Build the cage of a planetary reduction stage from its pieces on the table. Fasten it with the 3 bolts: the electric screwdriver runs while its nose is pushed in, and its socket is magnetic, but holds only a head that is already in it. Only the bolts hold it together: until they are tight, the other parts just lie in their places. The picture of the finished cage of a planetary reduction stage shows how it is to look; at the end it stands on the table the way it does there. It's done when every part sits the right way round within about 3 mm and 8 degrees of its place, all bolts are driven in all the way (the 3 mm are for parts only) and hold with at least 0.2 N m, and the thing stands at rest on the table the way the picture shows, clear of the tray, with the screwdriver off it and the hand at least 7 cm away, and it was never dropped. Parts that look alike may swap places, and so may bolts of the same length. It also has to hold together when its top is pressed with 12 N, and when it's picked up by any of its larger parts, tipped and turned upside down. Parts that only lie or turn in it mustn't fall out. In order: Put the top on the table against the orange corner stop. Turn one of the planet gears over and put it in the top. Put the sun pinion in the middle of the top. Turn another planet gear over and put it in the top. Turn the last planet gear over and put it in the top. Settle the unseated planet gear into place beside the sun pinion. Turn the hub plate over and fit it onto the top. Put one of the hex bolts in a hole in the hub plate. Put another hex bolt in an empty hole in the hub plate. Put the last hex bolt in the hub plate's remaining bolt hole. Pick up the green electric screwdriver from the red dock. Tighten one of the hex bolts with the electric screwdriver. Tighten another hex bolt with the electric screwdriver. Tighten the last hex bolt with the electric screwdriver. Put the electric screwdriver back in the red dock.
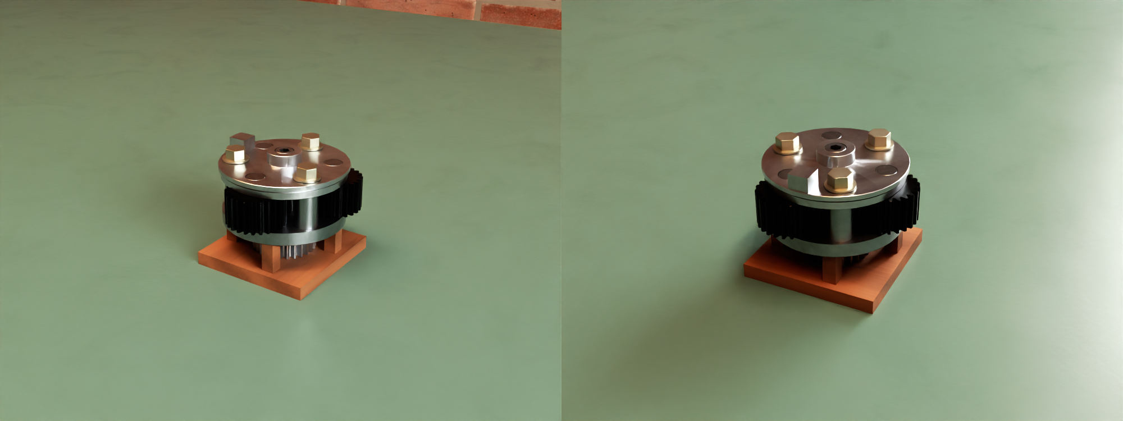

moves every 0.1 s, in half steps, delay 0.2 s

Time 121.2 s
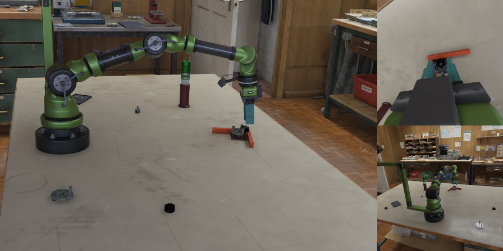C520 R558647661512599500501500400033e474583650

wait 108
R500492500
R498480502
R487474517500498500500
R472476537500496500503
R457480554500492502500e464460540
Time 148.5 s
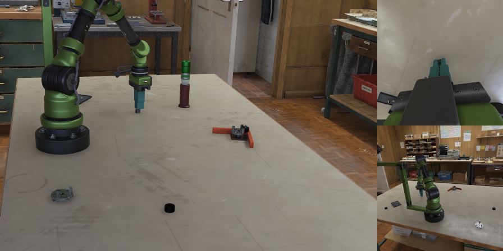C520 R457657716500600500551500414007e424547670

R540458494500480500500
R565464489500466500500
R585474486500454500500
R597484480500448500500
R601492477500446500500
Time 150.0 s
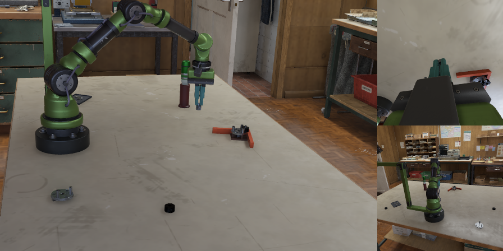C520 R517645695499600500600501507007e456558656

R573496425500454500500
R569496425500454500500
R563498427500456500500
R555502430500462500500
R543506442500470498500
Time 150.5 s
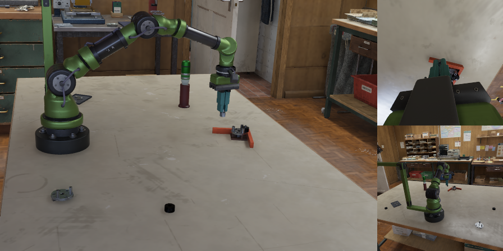C520 R537644676499600500587501549007e467567647

R530508459500478498500
R519508477500486500500
R509510488500494500500
hold
hold
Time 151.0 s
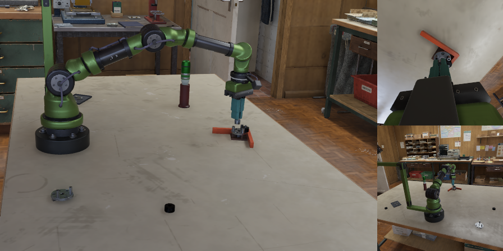C520 R547645662499600501572500569007e474576641

R500498500
hold
R500500500
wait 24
R502502500
R504514500
R508532502500498500500
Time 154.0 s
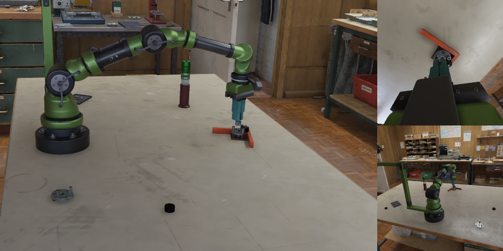C520 R547646662499600501572500570007e474576641

R508534502
R504520502
hold
hold
hold
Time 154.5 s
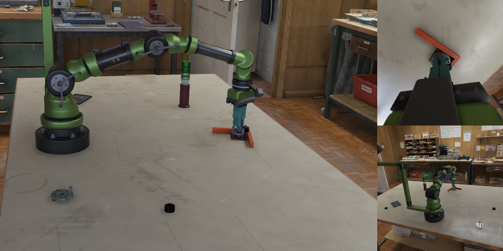C520 R549651662499600501571500570007e475580641

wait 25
R500502500500500500515
R500502500500500500508
hold
hold
hold
hold
hold
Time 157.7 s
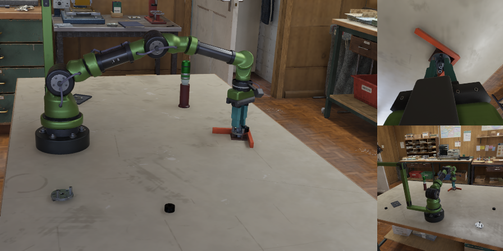C520 R549652662499600500571500570016e475580641

R500492500
R500482500
R502472500
R500468500
R500472500
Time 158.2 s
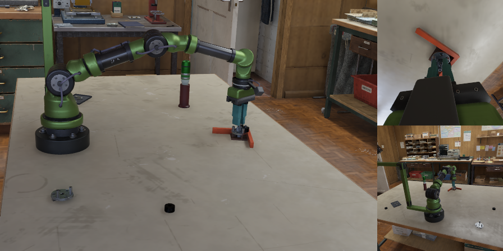C520 R549649662499600501571500570015e475579641

R500482498
R500492498
hold
hold
hold
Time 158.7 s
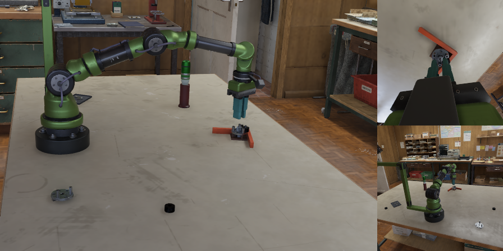C520 R549644662499600500571500570015e474578641

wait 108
R500498498
R503498488500502500500
R505496472502506500505
R506498454502510500500
R507498434504514498504
R506498412504518498500
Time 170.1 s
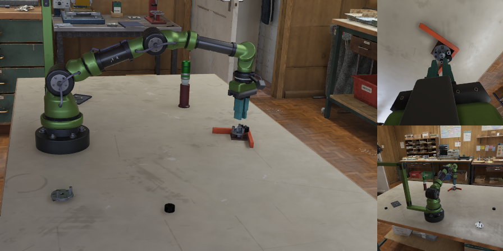C520 R550644658499600501573500568016e475577640

R503498398504520500500
R499500394504520500500
R495502392506520498504
R491502391506522498500
R487502391504522500506
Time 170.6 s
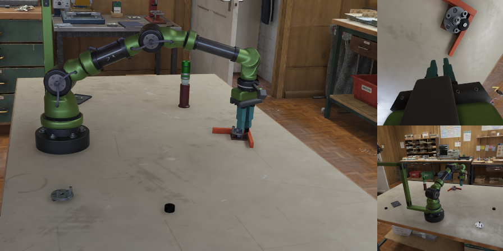C520 R550644630501600506585496553019e473571624

R483500393504522500500
R479498395506522500500
R475496395506522500500
R471496395506522502504
R467498396506522502500
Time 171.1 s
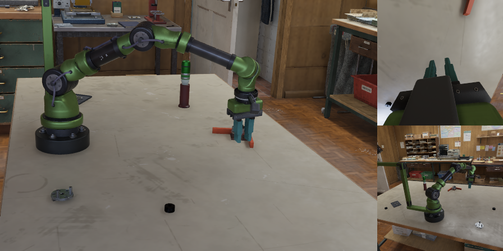C520 R546644604503599510593494536025e470569612

R461500400506520500500
R456500402504520500500
R452500402504522502504
R450500406506522502500
R446498405506522502500
